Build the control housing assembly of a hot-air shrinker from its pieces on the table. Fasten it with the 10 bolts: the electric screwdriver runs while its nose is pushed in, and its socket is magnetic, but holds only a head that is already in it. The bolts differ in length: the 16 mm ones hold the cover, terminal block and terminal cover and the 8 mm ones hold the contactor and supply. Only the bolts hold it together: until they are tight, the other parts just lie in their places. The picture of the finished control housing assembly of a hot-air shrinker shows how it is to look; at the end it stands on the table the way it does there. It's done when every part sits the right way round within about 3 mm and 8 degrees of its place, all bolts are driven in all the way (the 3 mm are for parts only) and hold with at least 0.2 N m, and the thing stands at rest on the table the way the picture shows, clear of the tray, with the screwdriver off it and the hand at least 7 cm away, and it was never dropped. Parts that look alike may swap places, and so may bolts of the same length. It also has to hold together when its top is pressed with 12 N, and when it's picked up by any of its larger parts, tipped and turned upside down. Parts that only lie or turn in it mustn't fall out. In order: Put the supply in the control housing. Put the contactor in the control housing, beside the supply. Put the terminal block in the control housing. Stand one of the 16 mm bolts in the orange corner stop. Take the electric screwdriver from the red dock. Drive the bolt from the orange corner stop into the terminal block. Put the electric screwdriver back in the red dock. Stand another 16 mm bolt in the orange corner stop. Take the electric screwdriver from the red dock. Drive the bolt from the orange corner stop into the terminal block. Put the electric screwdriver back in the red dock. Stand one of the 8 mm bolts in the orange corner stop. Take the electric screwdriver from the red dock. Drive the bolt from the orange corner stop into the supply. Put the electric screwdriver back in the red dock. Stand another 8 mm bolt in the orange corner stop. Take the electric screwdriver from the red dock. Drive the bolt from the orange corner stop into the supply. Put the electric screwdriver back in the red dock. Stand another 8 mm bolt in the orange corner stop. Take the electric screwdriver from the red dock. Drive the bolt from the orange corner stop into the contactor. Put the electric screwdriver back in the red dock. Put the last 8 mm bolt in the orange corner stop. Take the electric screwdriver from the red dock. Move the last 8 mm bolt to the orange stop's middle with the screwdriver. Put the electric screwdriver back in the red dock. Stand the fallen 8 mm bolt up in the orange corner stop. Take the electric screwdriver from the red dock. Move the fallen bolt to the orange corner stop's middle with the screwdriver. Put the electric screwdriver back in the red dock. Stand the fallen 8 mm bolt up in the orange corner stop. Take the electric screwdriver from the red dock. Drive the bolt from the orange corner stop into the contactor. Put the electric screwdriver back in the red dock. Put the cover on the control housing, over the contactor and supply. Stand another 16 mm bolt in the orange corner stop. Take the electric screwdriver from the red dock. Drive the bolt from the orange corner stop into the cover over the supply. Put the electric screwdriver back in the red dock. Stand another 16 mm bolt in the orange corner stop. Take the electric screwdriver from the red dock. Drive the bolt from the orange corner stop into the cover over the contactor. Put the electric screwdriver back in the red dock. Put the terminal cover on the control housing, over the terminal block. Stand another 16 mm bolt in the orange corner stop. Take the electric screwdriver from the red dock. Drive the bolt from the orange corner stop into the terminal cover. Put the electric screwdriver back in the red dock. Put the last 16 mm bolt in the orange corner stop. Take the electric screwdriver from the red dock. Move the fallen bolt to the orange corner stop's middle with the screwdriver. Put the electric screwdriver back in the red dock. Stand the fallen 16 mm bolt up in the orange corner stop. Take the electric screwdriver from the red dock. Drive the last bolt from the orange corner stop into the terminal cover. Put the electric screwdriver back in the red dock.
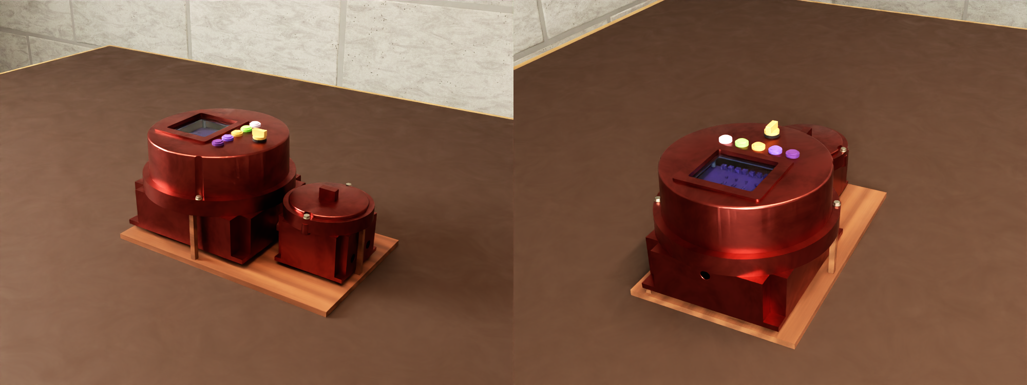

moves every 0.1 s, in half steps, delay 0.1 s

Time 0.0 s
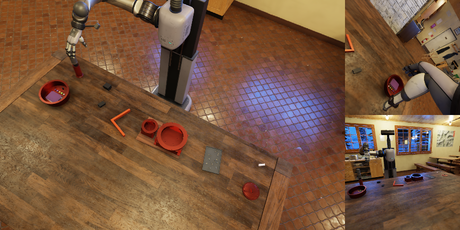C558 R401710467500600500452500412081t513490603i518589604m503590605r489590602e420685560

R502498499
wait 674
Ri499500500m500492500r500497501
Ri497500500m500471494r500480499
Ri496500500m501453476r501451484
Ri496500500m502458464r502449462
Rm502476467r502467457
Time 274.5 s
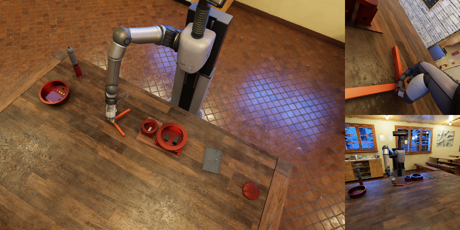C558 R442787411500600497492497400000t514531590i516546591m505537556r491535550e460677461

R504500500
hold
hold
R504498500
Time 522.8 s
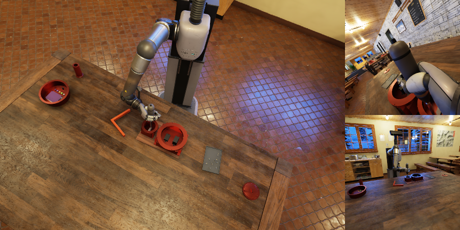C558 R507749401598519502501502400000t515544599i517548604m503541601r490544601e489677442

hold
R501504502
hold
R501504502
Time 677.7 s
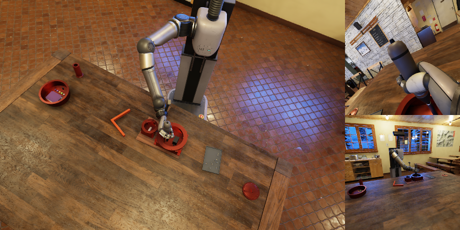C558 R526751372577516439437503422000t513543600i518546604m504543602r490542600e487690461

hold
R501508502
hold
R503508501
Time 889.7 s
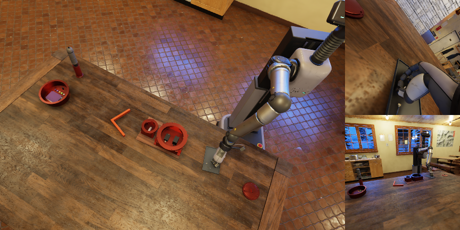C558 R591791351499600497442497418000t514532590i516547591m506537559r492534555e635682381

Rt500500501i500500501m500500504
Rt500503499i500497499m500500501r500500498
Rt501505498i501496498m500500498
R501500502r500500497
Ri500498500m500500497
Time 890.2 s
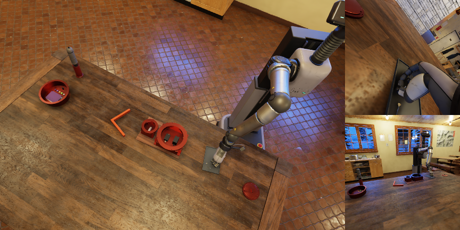C558 R591791351499600497442497418000t515534589i516546590m506536559r492534554e634682382

Rm500500497r500500498
Ri500497499r500500498
R503500501t500503499m500500497r500500498
Rr500500498
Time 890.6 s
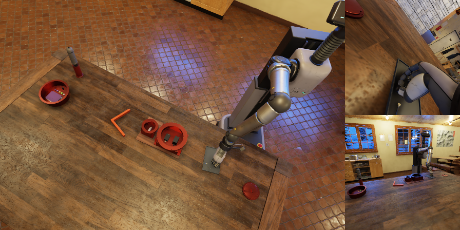C558 R591791351499600497442497418000t515534589i516545591m506536556r492534551e634682382

Rm500500498r500500498
Rm500501498r500501498
Rr500501498
hold
Rr500501499
Rr500501499
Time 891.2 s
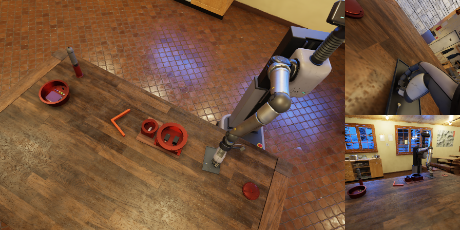C558 R591791351499600497442497418000t515534589i516545591m506537553r492535548e635682382

hold
Re446484524
hold
R500500500500498500500
hold
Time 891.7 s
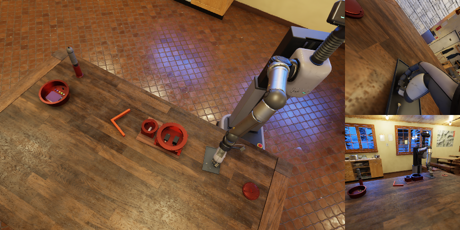C558 R591791351499600497442497418000t515534589i516545590m506537553r492536547e629680384

R503500501
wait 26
R502498499
R502494499t500502499
R502486499m500500501r500500501
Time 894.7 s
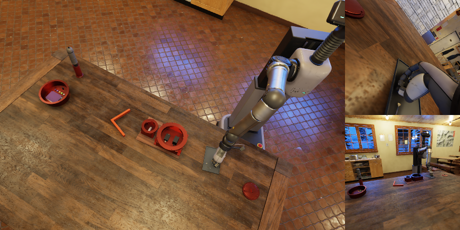C558 R591791351498600497443497418000t515534589i516545591m506537553r492536547e628680385

R503476501i500498499
R501464502t499501500m500500502
R501446502r500499501
R501426502
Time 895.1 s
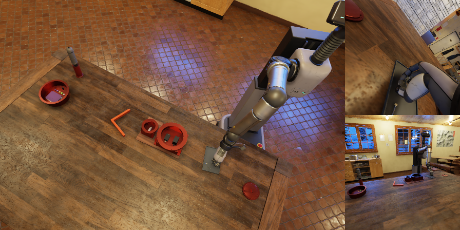C558 R591788351498600498443497418000t515534590i516545591m506537554r492536548e628677386

R501404502m500500501r500499501
R502394503
R501398502r500500501
R501410502
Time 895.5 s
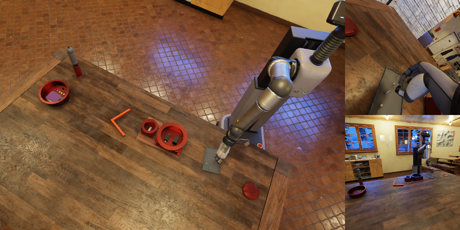C558 R591773351498600497443497418000t514534590i516545591m506537555r492535549e629663391

R500432500
R500452500m500500501
R500474500
hold
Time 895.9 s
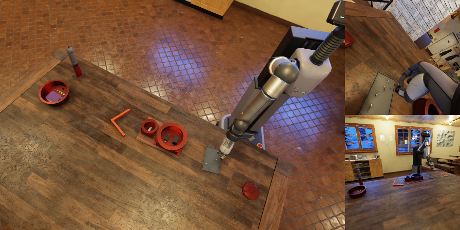C558 R591760351498600497443497418000t514534590i516545591m506537556r492535550e630653398

hold
hold
R503498501
Rt501501499
hold
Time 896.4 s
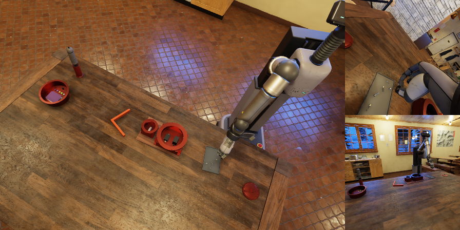C558 R591758351498600497443497418000t514534590i516545591m506537556r492535550e630652399

B499498500
B498492500
B497484500
B495476500
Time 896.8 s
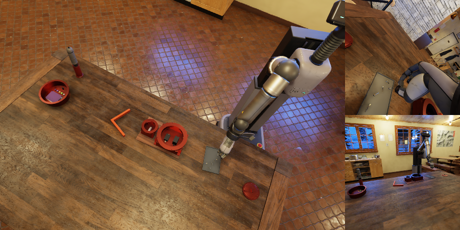C558 R590758351498600498443497418000t515534589i516545591m506537556r492535550e629652399

Rt500502500 B493469500
B492463500
B490457500
B489451500
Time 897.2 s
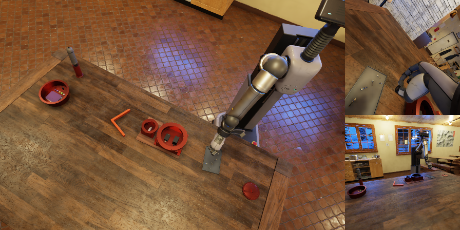C558 R578758356498600498443497418000t515534590i516545591m506537556r492535550e617652404

B488445500
B487441500
B486437500
B485434500
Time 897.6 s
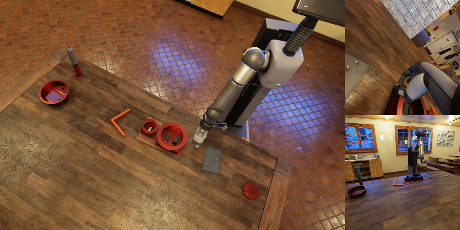C558 R555758364498600498443497418000t515534590i516545591m506537556r492535550e594652412

B485432500
B485431500
B485431501
B485431501
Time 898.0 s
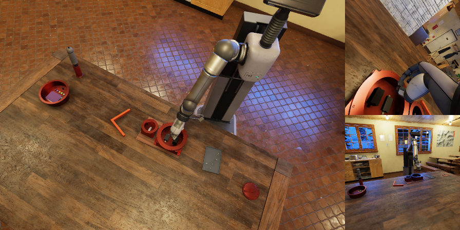C558 R527758375498600497443497418000t515534590i516545591m506537556r492535550e566652423

B485432500
B485433500
B486436500
B486440500
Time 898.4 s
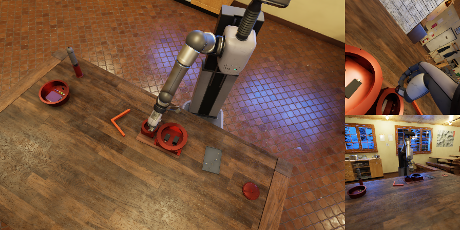C558 R499758386499600497443497418000t515534590i516545591m506537556r492535550e538652434

B487445500
B489449500
B490455500
B491461500
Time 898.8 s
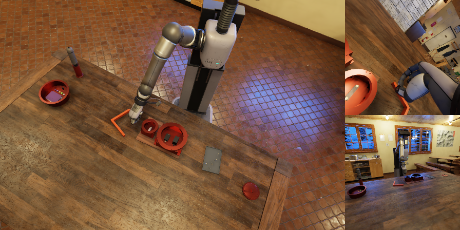C558 R475758395499600497443497418000t515534590i516545591m506537556r492535550e514652443

B493468500
B495474500
B496482500
B497489500
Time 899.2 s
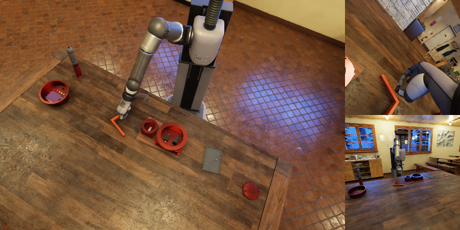C558 R461758401499600497443497418000t515534590i516545591m506537556r492535550e500651448

hold
hold
hold
hold
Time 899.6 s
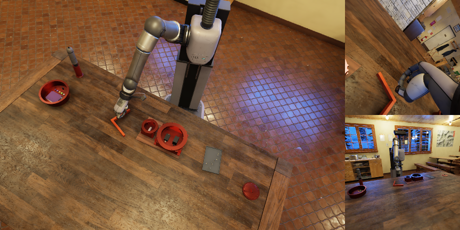C558 R458758402498600497443497418000t515534590i516545591m506537556r492535550e498651449

hold
hold
hold
hold
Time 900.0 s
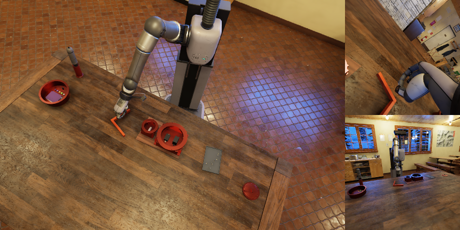C558 R458758402499600497443497418000t515534590i516545591m506537556r492535550e497652449

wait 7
R501500502
R498504504500496500500
R493510507500490500500
R486520508500482500500
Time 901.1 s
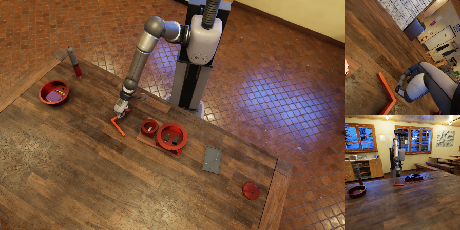C558 R458759402498600497443497418000t515534590i516545591m506537556r492535550e497652449

R480530513500476500500
R475540516500468500500
R473546517498464501500
R468548517497460499500
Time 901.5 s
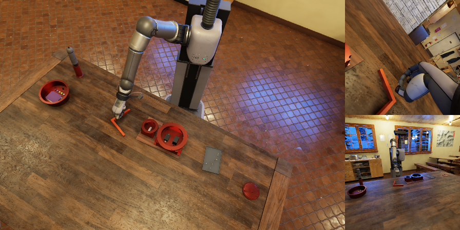C558 R455764404499600498456497410000t515534590i516545591m506537556r492535550e486656454

R467546518499460498500
R469542519500462500500
R471538518498466501500
R478536514498474501500
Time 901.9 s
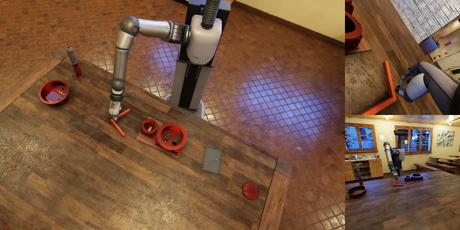C558 R449773407500600497479497402000t515534590i516545591m506537556r492535550e467667468

R482536509498484501500e442610600
R488536507
R498534504
R503524501
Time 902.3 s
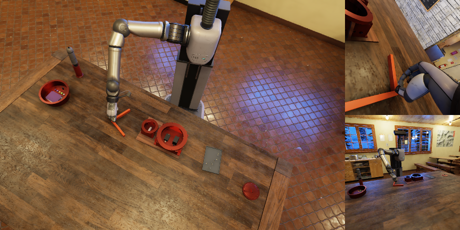C558 R445780409500600496491496400000t515534590i516545591m506537556r492535550e456685485

hold
hold
hold
hold
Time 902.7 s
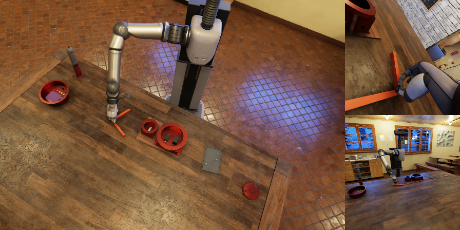C558 R445783409500600496491496400000t515534590i516545591m506537556r492535550e456687485

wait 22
R501498502
R499500503
R498504504
R496506505
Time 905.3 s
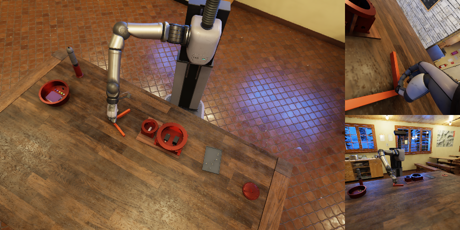C558 R445783409500600496491496400000t515534590i516545591m506537556r492535550e456688485

R494506506i500498499
R492504505500498500500
R492504505t500502499
R494506506
